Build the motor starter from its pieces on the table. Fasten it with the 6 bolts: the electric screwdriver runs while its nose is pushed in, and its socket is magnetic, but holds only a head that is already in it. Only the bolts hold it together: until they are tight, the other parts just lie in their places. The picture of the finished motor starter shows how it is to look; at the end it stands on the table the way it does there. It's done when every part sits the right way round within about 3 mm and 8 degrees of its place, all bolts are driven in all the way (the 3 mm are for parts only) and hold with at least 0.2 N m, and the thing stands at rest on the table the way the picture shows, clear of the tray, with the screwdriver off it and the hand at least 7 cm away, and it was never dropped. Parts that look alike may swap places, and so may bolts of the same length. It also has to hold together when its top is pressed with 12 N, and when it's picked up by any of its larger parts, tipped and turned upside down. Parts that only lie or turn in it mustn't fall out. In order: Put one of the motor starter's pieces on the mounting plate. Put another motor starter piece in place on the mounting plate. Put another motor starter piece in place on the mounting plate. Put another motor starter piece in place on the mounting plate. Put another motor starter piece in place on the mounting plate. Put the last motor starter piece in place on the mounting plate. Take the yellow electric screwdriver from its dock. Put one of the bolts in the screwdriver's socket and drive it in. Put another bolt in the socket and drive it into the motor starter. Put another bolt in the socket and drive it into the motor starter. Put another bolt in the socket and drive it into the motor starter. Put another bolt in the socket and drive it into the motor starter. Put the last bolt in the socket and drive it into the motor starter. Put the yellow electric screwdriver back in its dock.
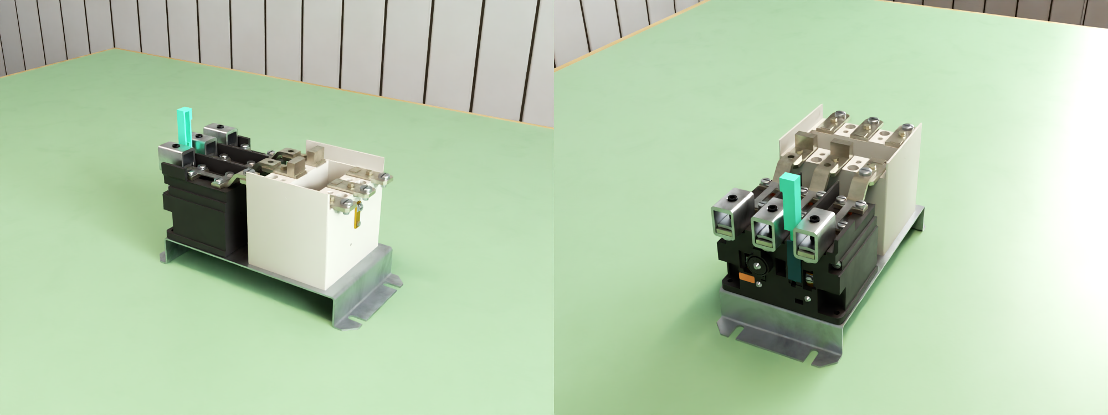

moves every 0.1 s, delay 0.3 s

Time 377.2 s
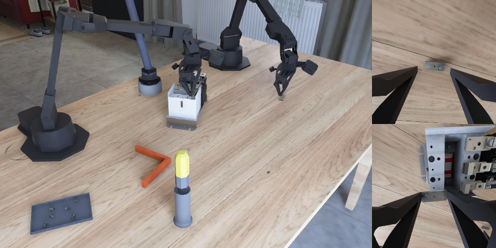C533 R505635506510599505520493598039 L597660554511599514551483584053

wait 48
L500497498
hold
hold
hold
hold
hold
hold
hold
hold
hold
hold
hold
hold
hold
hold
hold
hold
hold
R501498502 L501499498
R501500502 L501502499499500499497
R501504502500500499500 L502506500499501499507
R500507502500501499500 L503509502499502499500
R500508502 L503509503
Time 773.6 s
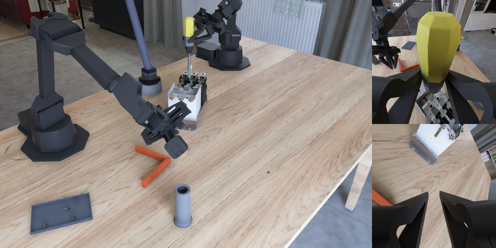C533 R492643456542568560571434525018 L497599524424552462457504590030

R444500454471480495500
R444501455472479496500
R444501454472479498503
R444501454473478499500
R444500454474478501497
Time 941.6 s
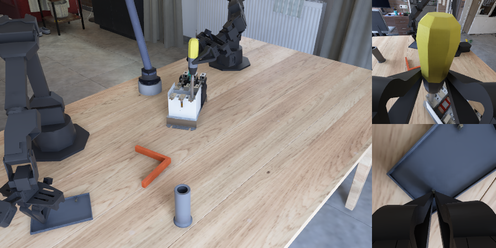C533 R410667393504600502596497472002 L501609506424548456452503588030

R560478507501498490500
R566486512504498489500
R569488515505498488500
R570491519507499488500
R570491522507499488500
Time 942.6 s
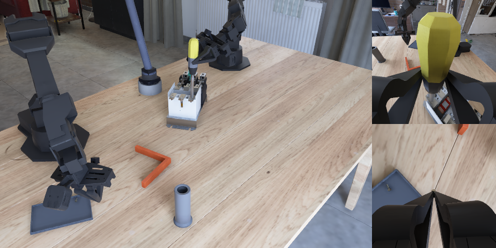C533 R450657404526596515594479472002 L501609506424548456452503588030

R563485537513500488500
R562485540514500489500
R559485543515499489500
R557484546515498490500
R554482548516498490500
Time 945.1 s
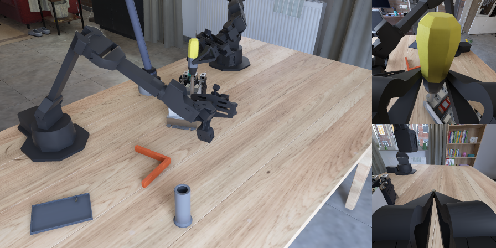C533 R535630492558519579581491442002 L501609506424548456452503588030

R501480500500501496500
R501483500
hold
hold
hold
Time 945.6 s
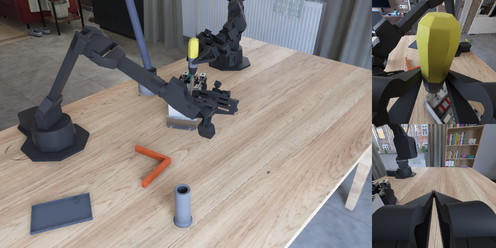C533 R536628493559517579581492442002 L501609506424548456452503588030

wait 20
L505495502
L505477503497499500500
L504456505494499501500
L508443504493497502500
L513435502493494502500
L524427496493488502500
L535425491491484500500
L539429490491482500500
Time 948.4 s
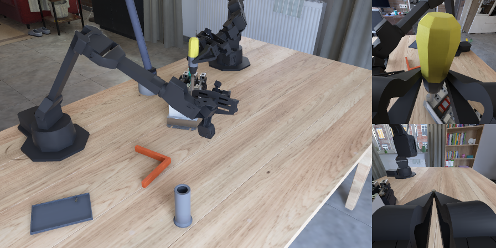C533 R536628493559517579581492442002 L502607506425549456451503587030

L539434491491482500500
L535438493491484500500
L533440494491485500500
L536441493491484500500
L541443492491481500500
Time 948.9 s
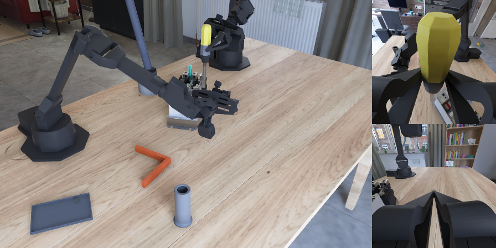C533 R536628493559517579581492441002 L514596501436550442434503575030

L538452494491483500500
L530462498491486500500
L517468503
L506472507
hold
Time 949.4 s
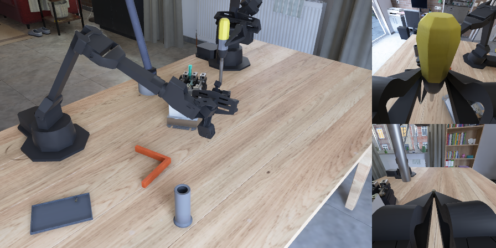C533 R536628493559517579581492441002 L526591495449551431421503561030

L499467509
hold
hold
hold
hold
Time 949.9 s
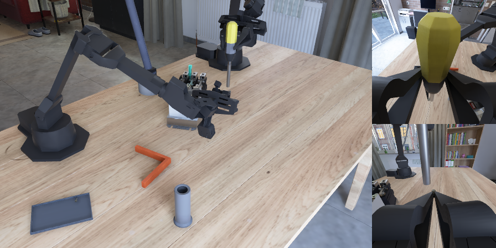C533 R536628493559517579581492441002 L530593494454551427417505555030

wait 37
L498464509
L501467507
L504472506
L507474506
L508476505
L505475505
L501476506
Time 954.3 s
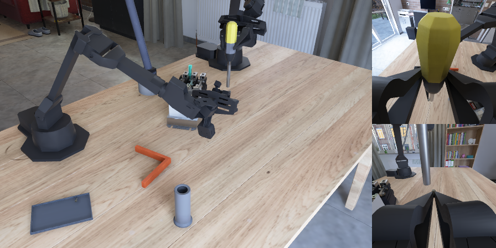C533 R536628493559517579581492441002 L530593494454550427417505556030

L499477506
L499477506
hold
hold
hold
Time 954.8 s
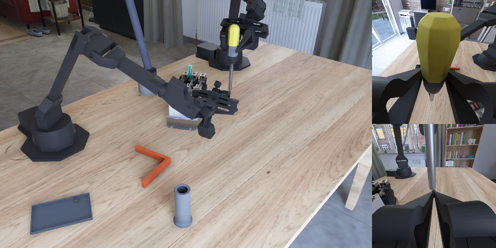C533 R536628493559517579581492441002 L532596494454550426417506555030

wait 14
L498474506
L498476505
L498478504
L498481503
L497483502
L497484501
L498484500
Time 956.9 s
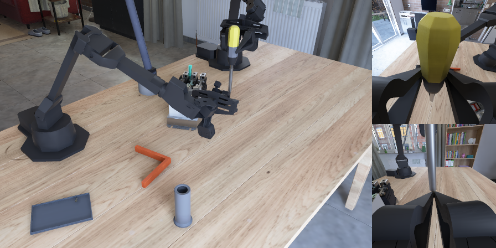C533 R536629493559518579581492441002 L532596493454549426417506555030

L498484500
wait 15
L499484501
L500483504
L501485505
L502488505
L502490505
L502492505
L502493504
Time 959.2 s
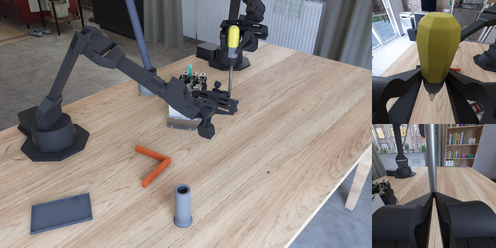C533 R536629492559518579581492441002 L532596493454548425417506555030

L502493504
hold
L503488503
L502486503
L500485502
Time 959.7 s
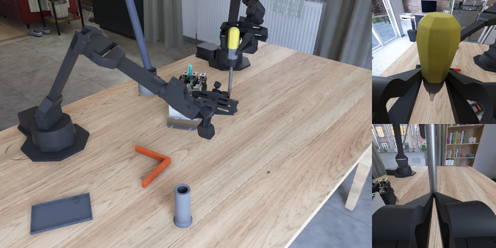C533 R535629492559519579581492442001 L532598493454547425417506555030

L500484502
hold
hold
hold
hold
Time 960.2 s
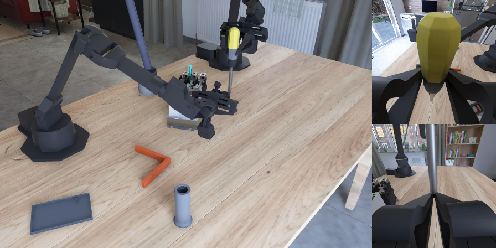C533 R535629493559519579581492442002 L532598493454547425416506555030

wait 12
R501480500501500496514
R501480500501500496507
hold
L499485502
R501480500501500496511 L499484502
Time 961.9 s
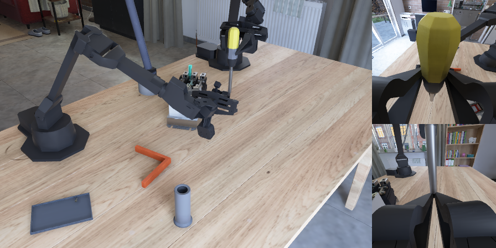C533 R535629493559518579581492442006 L532597494454547425417507555030

L499480502
L499475501496500501500
L499470501
L499467500
L499468501
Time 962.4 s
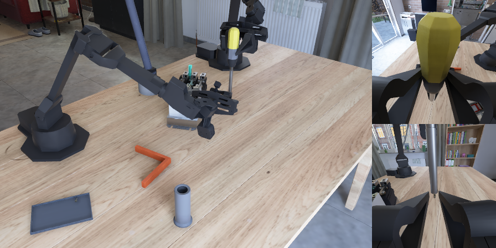C533 R535629493559518579581492442018 L532598494454548425417506555030

L500470501
L500474501
hold
hold
hold
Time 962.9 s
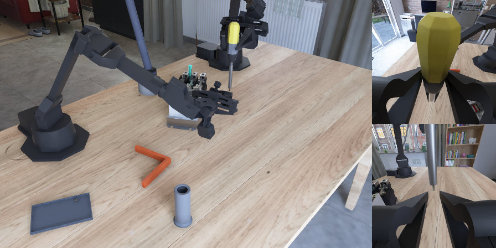C533 R535629493559518579581492442018 L532593494454547425417506555030

hold
hold
hold
hold
hold
hold
hold
hold
R501482500
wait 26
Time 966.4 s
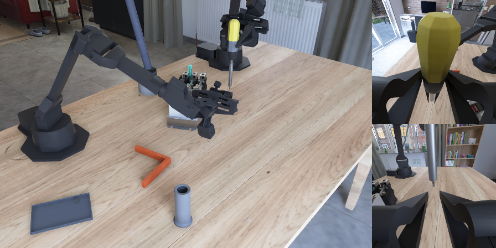C533 R536629493559518579581492442018 L532592493454547425417507555030

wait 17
R500482500499500496500 L498480504
R496480497496499493500 L492468510495503501500
R491479494490497489500 L483460516494506500500
R482481488482495483500 L470468518495512500500
R474481482476493478500 L458478518497516500500
R468483476470490474500 L447483519498520500500
R464485472467488472500 L440488519499523501500
R462489469465486472500 L435493521500524501500
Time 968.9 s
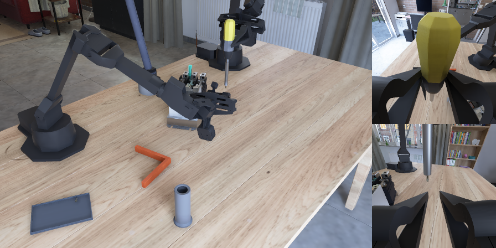C533 R533630491557522579582479446018 L527592496449549429421506561030

R460491468465484472500 L435496523500524501500
R459494468464483472500 L438497523499522501500
R459495469464482473500 L446501520499520501500
R458495468465480473500 L459506515499514502500
R457495467465479474500 L473509510499509502500
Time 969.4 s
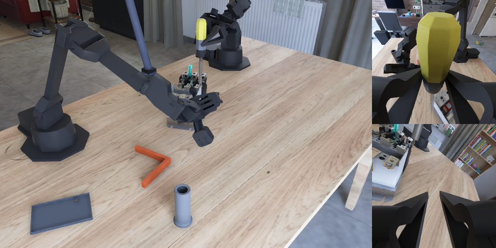C533 R520633480553538576574436481018 L505594503431551448442505581030

R455496466466478475500 L484507506
R455497466466477476500 L491505504499502502500
R456498466466476477500 L495499502
R457499466465475478503
R457500466466474479500
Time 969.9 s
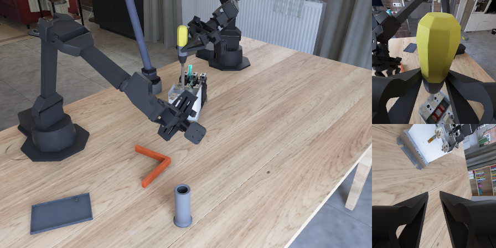C533 R502639466546557568544419539018 L492601508424552461456504590030

R456501465466473480496 L498490501
R455502464467472482500
R455501463467471483500
R454501462468469485500
R454500461468468487500
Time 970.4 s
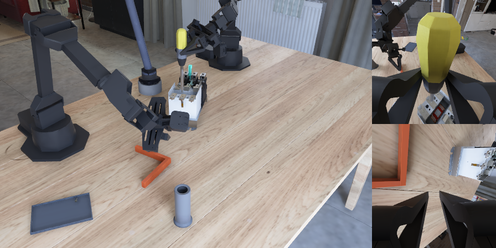C533 R487643455541572557505436577017 L492602508424552461456503590030

R455500461469467489500
R455499463470466490500
R454500464471465492500
R453501464471464493500
R452501464472463495500
